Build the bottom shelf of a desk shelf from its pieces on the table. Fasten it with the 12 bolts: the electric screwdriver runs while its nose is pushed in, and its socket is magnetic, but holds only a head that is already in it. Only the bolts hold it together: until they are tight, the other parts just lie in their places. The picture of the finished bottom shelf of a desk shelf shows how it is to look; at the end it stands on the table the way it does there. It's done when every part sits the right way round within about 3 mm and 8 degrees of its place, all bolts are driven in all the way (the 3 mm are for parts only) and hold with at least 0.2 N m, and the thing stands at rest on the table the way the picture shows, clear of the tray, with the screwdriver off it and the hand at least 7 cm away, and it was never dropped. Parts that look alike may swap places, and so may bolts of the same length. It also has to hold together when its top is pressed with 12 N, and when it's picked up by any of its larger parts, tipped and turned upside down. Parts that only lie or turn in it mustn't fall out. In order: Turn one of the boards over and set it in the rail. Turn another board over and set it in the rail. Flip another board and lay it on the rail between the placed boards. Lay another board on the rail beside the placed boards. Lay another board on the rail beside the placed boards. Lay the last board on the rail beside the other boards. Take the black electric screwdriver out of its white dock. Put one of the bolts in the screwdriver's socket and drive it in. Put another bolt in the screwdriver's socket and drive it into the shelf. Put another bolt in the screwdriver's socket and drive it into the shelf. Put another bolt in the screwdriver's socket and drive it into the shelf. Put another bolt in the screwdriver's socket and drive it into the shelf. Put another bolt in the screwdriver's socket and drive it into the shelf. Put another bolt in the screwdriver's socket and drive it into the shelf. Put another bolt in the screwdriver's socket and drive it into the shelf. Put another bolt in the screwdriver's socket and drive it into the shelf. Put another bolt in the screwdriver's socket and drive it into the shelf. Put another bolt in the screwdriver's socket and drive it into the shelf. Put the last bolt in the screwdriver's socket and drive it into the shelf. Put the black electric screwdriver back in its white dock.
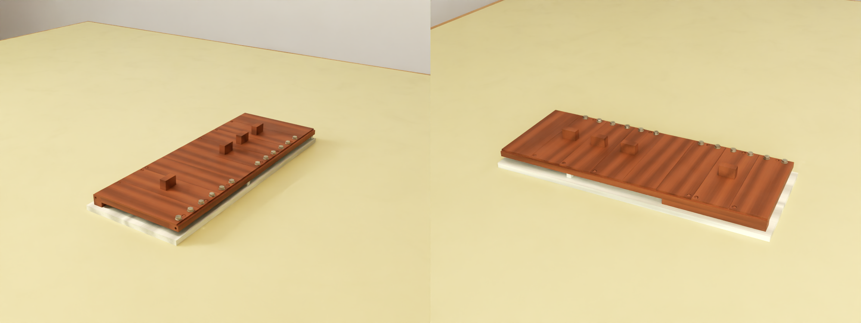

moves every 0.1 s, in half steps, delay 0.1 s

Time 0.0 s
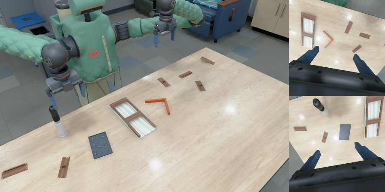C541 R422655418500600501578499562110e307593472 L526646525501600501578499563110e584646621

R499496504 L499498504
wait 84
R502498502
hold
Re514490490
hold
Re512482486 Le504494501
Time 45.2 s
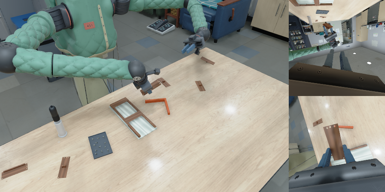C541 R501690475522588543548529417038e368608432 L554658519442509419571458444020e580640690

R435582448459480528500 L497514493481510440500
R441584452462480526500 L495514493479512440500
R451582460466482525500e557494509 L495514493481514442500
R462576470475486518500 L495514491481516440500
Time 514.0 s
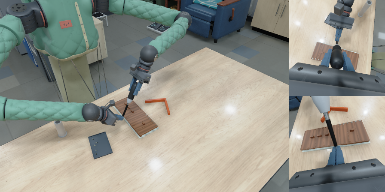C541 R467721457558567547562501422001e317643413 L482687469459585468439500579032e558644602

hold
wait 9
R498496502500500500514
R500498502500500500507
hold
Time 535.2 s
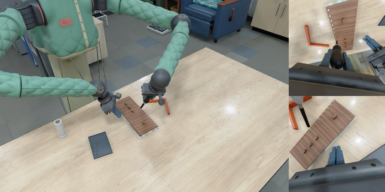C541 R464721460544590500497501400002e340613409 L502697469472587540404478480032e550635569

hold
R498496502
hold
hold
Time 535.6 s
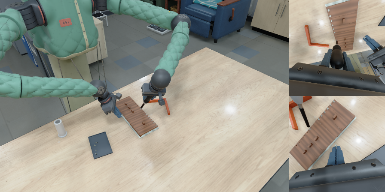C541 R464721460544590500497501400002e340613409 L502697469472587540404478480032e550635569

hold
hold
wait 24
L498484500500494500500
L498468498500488498500
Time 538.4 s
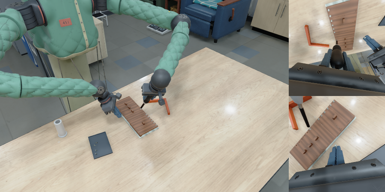C541 R464721460544590500497501400002e340613409 L502697469472587540404478480032e550635569

L495456493499474496500
R500498502498500500500 L488450488497454493500
L480452485499440494500
L478460484501438496500
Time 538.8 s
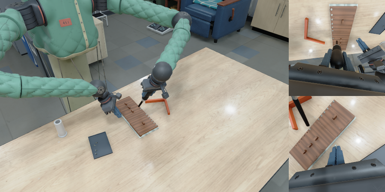C541 R464721460544590499497501400002e340614409 L500688466466589531412481456032e551632572

L474468484500438498500
L472472484502438500500
L470478485504438503500
L468484485505440507500
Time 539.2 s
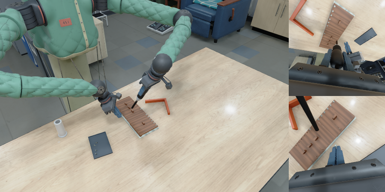C541 R464721460544590499497500400002e340614409 L496683463457589516436483425032e553632576

L466496485505452507500
L466508487503470505500
L471516491501484504500
R498498502 L478518497
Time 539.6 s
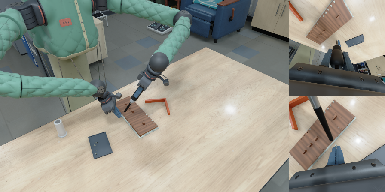C541 R464721460544590499497500400002e340614409 L488683459450587502469484406032e554634579

L488512500
R498496502
hold
hold
R499496504
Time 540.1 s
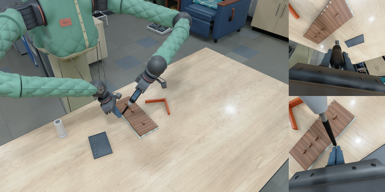C541 R464721460544590499497500400002e340614409 L486686459450586501470484406032e553636579

hold
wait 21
L498498502
L496500501
L495502503
